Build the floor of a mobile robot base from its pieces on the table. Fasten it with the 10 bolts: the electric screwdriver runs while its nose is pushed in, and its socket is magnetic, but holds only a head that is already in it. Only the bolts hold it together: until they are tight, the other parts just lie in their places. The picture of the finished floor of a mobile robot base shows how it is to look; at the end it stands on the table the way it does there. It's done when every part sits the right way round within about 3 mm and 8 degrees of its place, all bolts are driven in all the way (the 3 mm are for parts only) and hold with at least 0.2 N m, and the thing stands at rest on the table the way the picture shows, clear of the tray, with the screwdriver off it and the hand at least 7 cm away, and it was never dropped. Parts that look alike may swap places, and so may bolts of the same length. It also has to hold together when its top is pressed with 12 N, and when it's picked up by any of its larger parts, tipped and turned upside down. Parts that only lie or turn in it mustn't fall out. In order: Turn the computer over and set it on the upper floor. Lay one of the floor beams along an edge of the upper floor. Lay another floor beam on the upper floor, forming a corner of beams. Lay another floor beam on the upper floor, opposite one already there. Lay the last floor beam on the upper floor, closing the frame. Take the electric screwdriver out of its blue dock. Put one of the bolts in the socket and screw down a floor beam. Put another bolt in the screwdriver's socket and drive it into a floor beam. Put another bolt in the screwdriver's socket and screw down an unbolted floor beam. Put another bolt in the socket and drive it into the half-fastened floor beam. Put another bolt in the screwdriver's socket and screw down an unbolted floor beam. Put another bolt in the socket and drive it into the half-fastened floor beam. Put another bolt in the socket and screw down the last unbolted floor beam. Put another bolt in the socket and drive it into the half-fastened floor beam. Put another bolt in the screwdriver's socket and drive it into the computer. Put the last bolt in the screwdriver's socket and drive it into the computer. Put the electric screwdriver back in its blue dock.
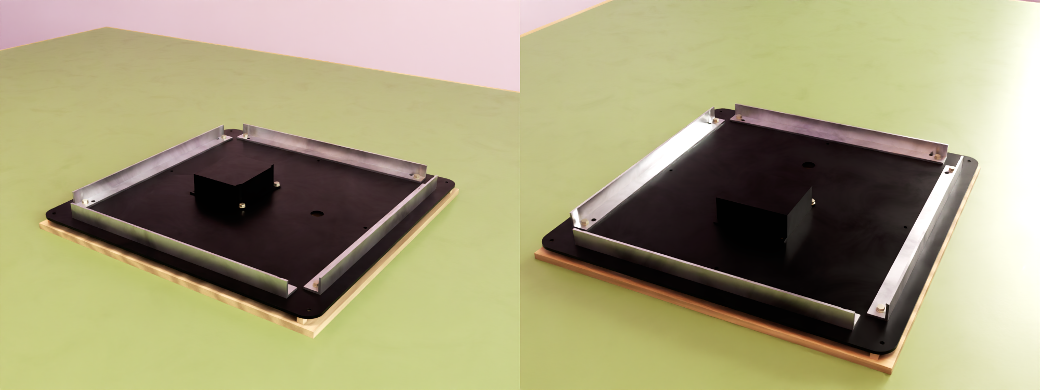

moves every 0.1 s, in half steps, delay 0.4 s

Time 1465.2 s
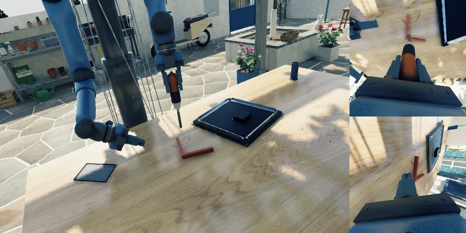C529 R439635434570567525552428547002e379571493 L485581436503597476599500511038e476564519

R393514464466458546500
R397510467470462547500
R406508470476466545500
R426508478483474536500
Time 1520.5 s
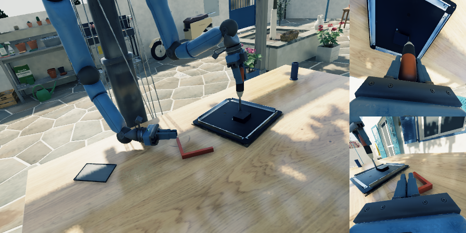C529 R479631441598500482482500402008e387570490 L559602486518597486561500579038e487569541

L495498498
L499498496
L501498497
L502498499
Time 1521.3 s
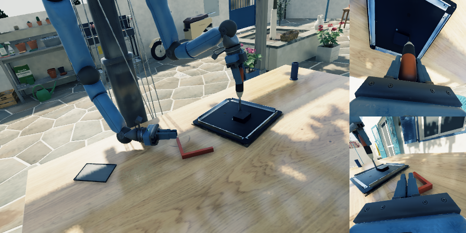C529 R479631441598500482482500402008e387570490 L558603486519597486561499579038e487569541

hold
L500496500
hold
hold
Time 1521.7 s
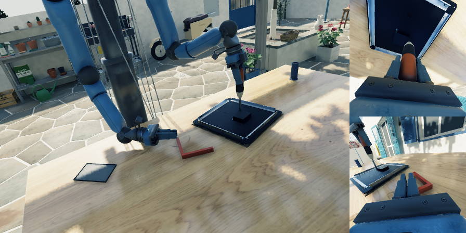C529 R479631441598500482482500402008e387570490 L558603486519597486561500579038e486569542

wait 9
L500498500
L502502499
L501504497
L502508499
L502510499
L504508499
hold
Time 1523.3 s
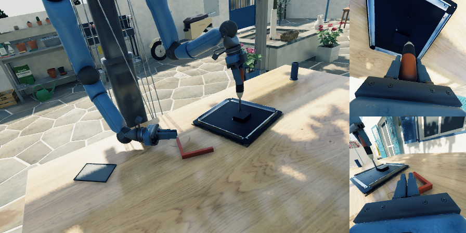C529 R479631441598500482482500402008e387570490 L558603486519597486561500579038e487569541

L504508499
hold
hold
L502508499
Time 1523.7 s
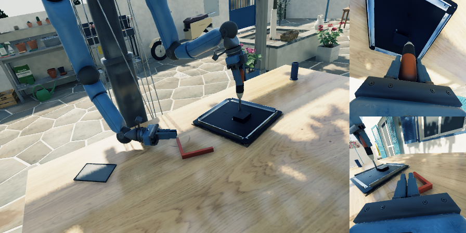C529 R479631441598500482482500402008e387570490 L558604486518597486561500579038e487569541

hold
hold
L504508501
hold
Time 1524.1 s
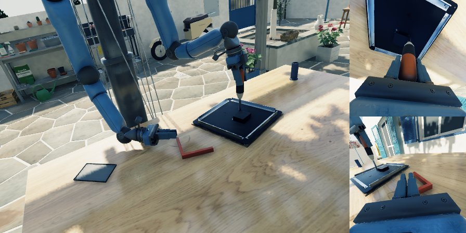C529 R479631441598500482482500402008e387570490 L558604486518597486561500579038e487569541

L503508501
L502510499
hold
L502510499
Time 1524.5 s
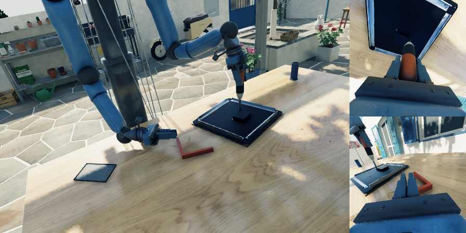C529 R479631441598500482482500402008e387570490 L558605486518597486561500579038e487569541

hold
L502510499
hold
hold
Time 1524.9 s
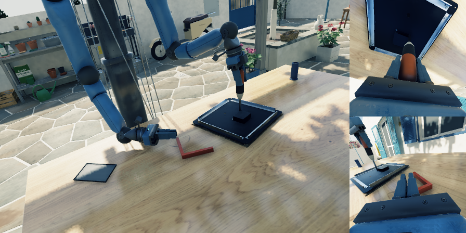C529 R479631441598500482482500402008e387570490 L558605486518597486561500579038e487569541

hold
hold
hold
hold
